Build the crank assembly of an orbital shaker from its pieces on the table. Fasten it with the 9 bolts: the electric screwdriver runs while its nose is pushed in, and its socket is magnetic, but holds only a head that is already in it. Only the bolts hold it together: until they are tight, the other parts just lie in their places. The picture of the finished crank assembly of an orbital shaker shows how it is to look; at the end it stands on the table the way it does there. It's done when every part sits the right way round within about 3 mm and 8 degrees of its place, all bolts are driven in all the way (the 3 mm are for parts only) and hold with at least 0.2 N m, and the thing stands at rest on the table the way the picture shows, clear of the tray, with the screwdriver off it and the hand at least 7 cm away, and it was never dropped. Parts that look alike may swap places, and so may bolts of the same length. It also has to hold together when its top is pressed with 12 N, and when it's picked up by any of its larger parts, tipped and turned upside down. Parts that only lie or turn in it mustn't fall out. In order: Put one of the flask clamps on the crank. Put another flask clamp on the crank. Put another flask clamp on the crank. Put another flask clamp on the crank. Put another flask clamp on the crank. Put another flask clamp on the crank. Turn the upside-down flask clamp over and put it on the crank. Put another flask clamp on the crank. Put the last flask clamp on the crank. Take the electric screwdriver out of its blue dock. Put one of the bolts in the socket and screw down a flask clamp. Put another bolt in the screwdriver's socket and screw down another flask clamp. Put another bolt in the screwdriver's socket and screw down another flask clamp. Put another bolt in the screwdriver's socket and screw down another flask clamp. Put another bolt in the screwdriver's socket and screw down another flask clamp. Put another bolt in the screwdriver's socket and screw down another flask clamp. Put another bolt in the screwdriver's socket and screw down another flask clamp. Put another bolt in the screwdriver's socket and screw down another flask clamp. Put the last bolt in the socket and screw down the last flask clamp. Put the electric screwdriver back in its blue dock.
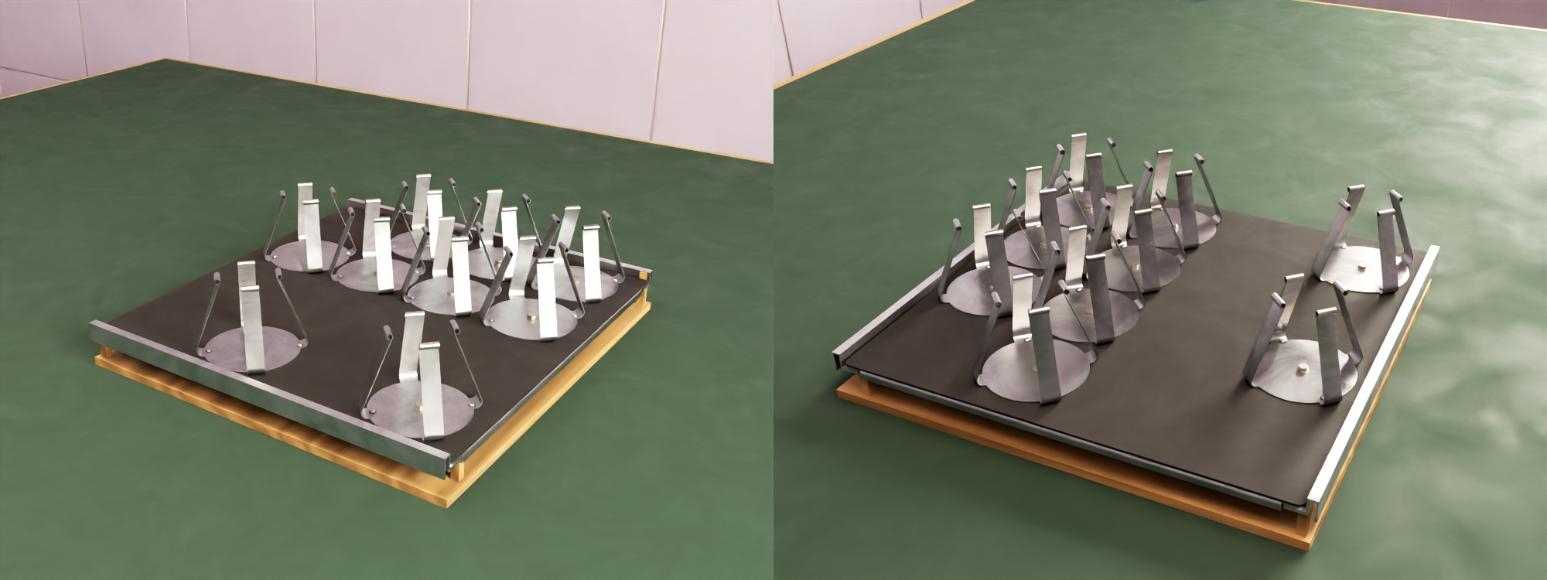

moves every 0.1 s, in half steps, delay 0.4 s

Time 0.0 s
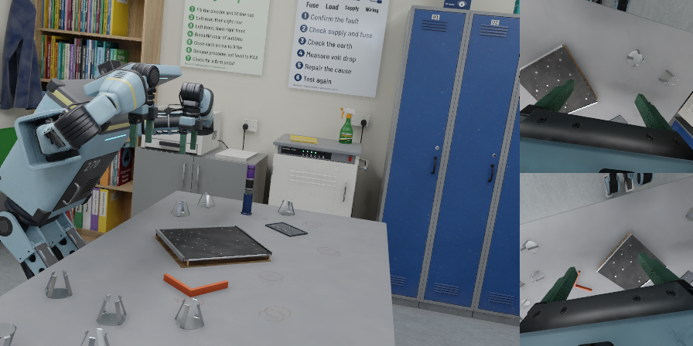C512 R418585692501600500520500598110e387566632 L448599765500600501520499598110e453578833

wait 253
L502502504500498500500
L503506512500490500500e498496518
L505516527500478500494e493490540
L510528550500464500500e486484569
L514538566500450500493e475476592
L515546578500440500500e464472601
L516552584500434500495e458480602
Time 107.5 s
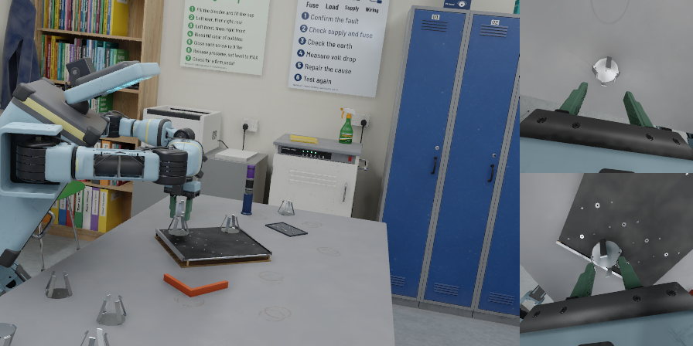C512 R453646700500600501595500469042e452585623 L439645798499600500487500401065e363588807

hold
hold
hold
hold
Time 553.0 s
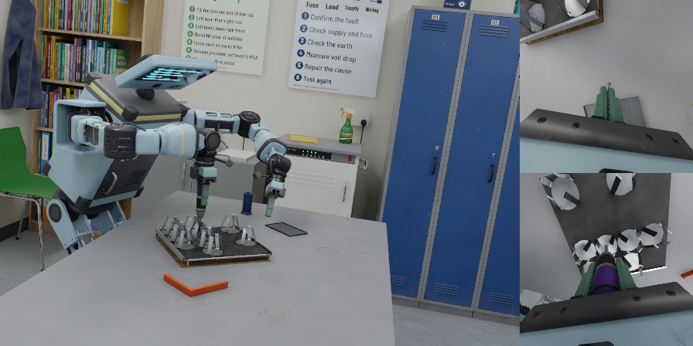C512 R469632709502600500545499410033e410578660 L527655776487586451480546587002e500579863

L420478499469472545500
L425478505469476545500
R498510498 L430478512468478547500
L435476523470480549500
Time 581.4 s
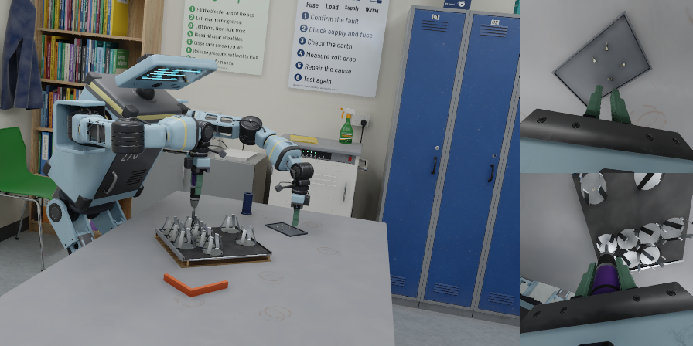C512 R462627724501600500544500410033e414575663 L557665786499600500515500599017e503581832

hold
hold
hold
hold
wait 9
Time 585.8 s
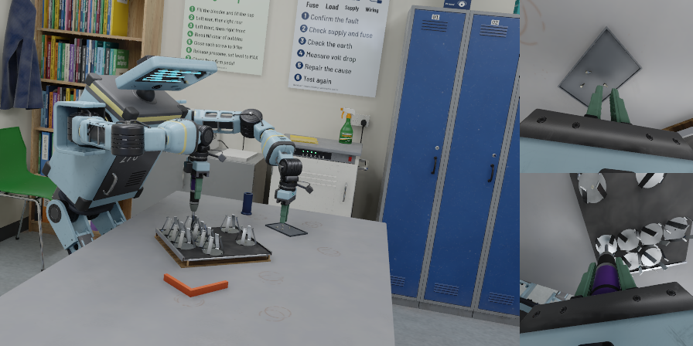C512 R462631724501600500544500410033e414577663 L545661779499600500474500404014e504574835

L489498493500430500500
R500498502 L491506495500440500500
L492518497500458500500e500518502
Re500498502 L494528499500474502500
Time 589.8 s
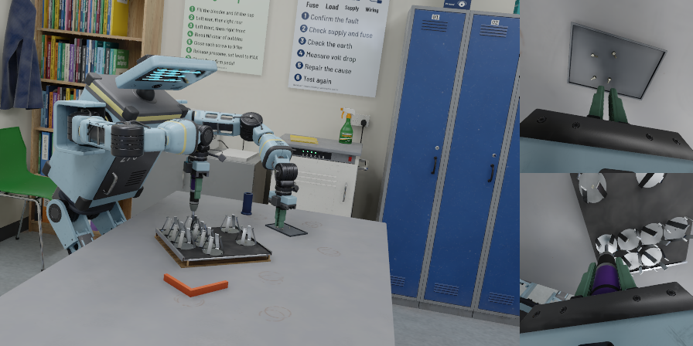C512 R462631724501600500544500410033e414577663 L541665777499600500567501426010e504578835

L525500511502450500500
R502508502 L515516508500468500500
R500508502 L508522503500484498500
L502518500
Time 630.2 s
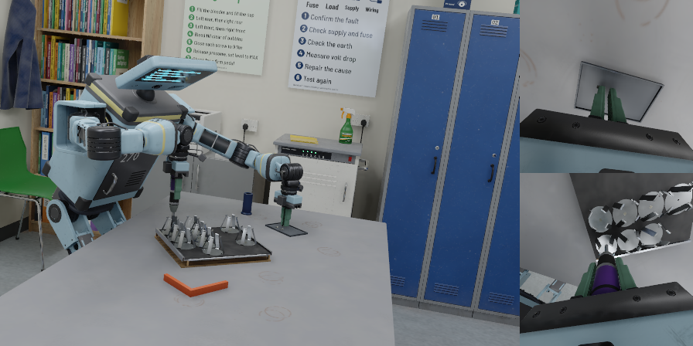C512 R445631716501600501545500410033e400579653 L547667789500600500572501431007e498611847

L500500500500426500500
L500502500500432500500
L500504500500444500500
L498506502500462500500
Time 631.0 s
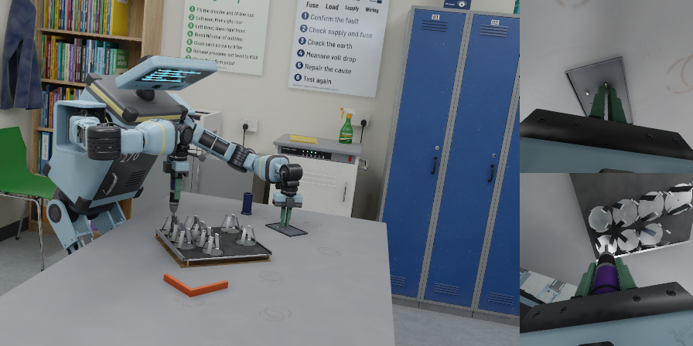C512 R445631716501600501545500410033e400579653 L547668789500600501597500525007e496615846

hold
hold
hold
hold
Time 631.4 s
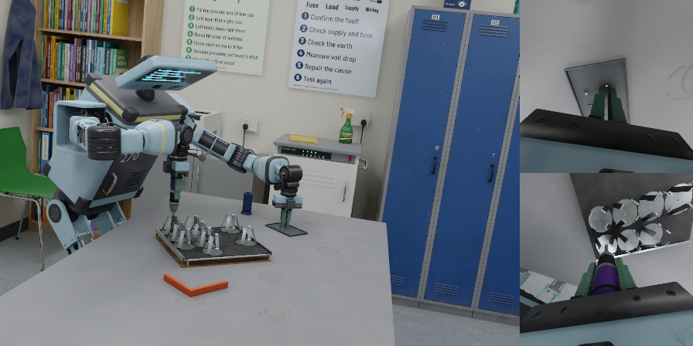C512 R446631716501600501545500410033e400579653 L547669789500600501596500529007e496616846

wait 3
R500504500 L500502500
hold
R502508502 L500504498
R502510502
R502510502
R502510500
R502510500
R500510500
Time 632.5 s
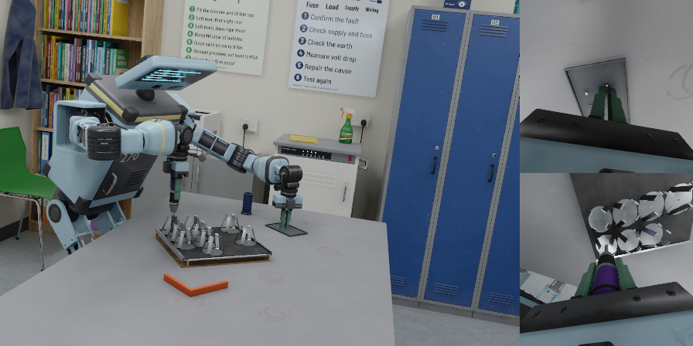C512 R445631716501600500545500410033e400579653 L547669789500600501596500529007e496616846

R500510502
hold
R498510500
hold
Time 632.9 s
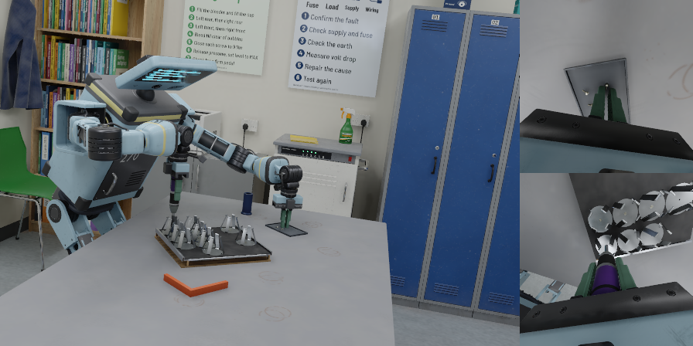C512 R446632716500600500545500410033e400579654 L547669789500600501596500529007e496616846

R498510498
hold
R498510498
hold
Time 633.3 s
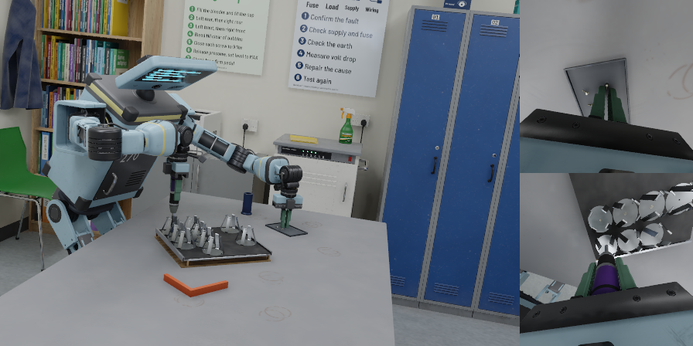C512 R445632716501600500545499410033e400580653 L547669789500600501596500529007e496616845

R496508496
hold
R498508496 L500504500
hold
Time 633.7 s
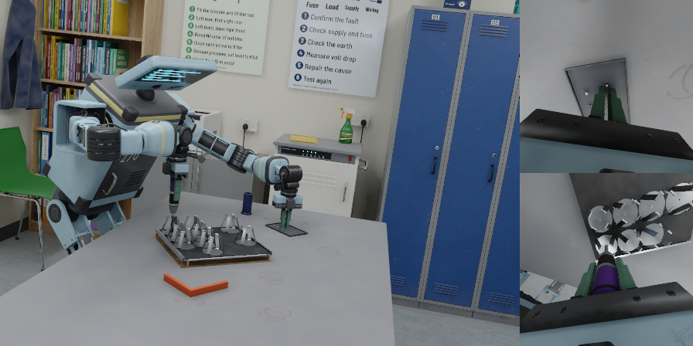C512 R445632716501600500545500411033e399580653 L547669789500600501596500529007e496616845

R500508496
hold
R500508498
R502508498
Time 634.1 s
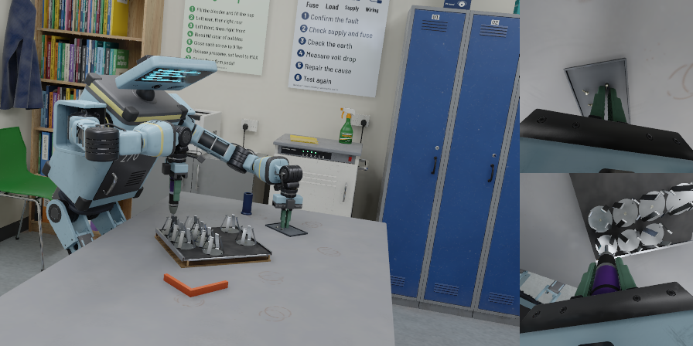C512 R445632715502600501545500411033e398580653 L547669789500600501596500529007e496616846

hold
R502506498
R502506500
R504508500
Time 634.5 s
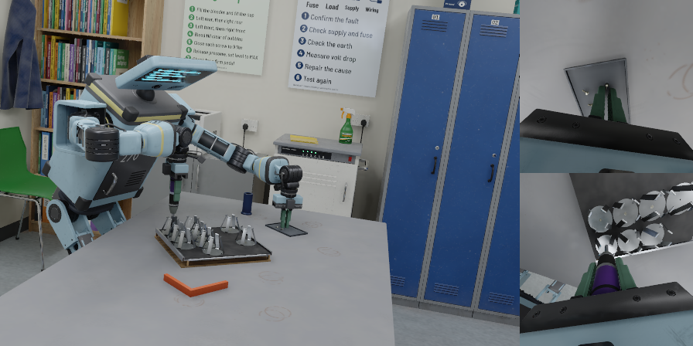C512 R445632715501600502545501411033e399580653 L547669789500600501596500529007e496616846

R502508500
R502508500
R500508502
hold
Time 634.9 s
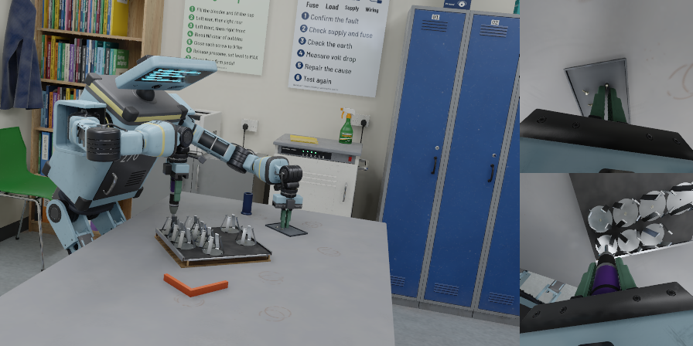C512 R446632716501600501545501411033e399580653 L547669789500600501596500529007e496616846

R500510500
R498510500
hold
R498508498
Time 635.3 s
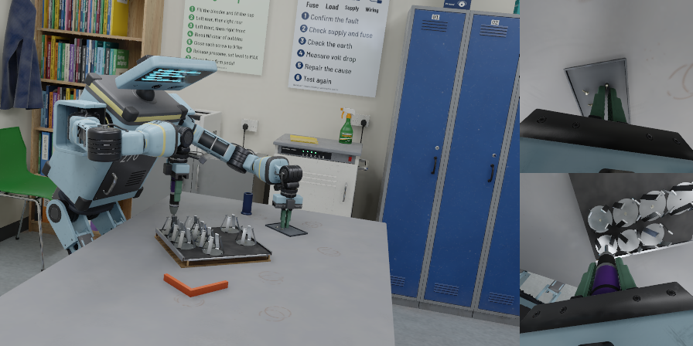C512 R446633716500600500545500410033e400580653 L547669789500600501596500529007e496616846

hold
hold
R500510500
hold
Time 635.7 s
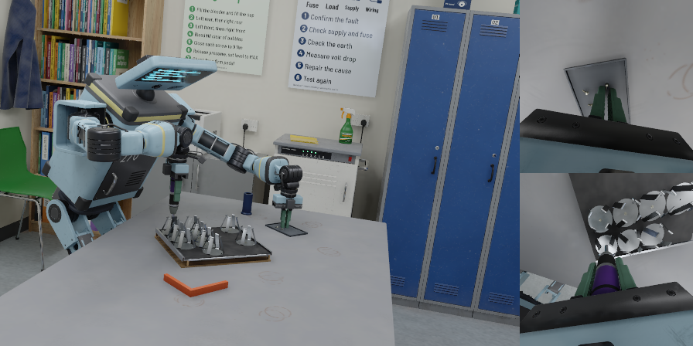C512 R445633716501600500545500411033e400580653 L547669789500600501596500529007e496616846

hold
hold
hold
hold
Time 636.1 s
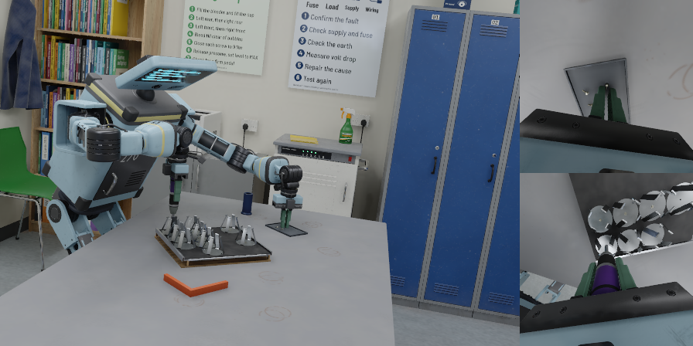C512 R445633716501600501545500411033e399580653 L547669789500600500596500529007e496616846

hold
hold
hold
hold
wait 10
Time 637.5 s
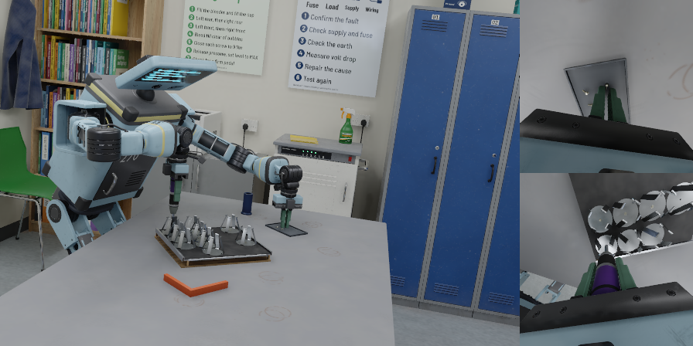C512 R445633716501600500545500411033e399580653 L547669789500600500596500529007e496616846

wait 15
L500504500500498502493
hold
hold
hold
R498508500 L498502500
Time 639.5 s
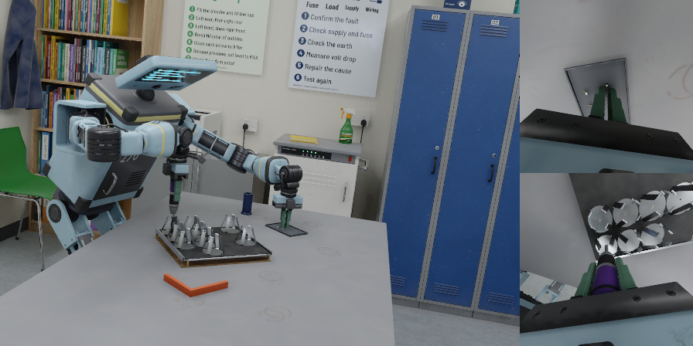C512 R445633716501600500545500410033e399580653 L547669789500600500596500529007e496616846

R498504500 L498498500
R498496502 L496488500500502500500
R500488502 L498474500500504500500
R500476502 L494466499500512500500
R500458500 L486466500500524500500
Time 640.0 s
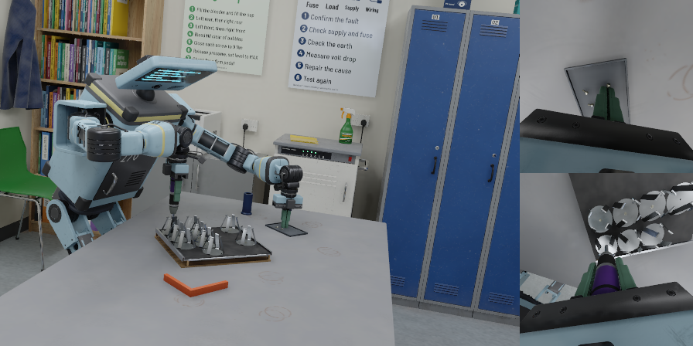C512 R445633716501600500545500411033e399580653 L547669789499600500595501530002e496616846

R500444500e500466502 L476468499500538500500
R502438500 L468476498500552500500
R507434509500504500500 L460482495500564500500
R509438523500508500500 L458484497500570500500
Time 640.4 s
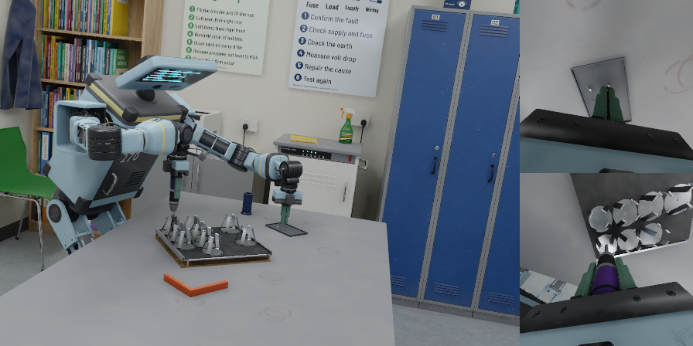C512 R445629716501600500545500410033e400579653 L546664789499600500597501523002e497614847

R517446540498516500500 L458484499502572500500
R526456557500524500500 L462484500502572502500
R534466572500530500500e560462551 L462486496500570502500
R541472581500532500500 L462488496500570500500e500490516
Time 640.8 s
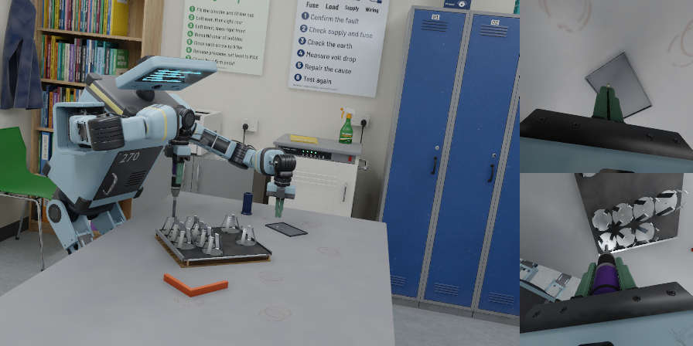C512 R446616717501600501543500410033e400572654 L539658788500600500598500482002e497613851

R542476587500534500500 L460488497500570500500
R544474592500536498500 L462482496500572500500
R545478594500536500500 L458486497500572502500
R545478594500534500500 L458484497500570502500
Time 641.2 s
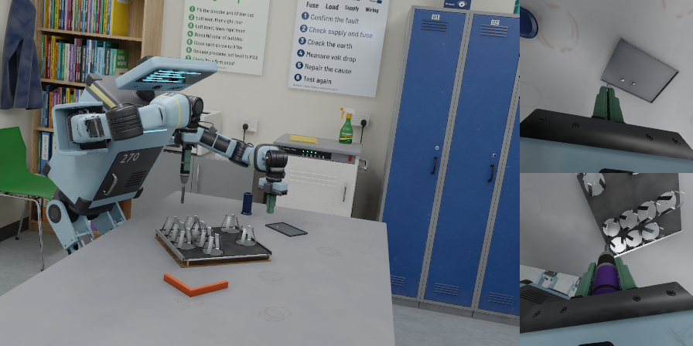C512 R452607730501600500525500403033e411564663 L530655788500600501575501434002e497611855

R542482589500532498500 L456486497500570500500
R537484579500530498500 L458486497500572500500
R529486560500524498500 L458484497498570502500
R519490541500516500500 L460484497496568502500
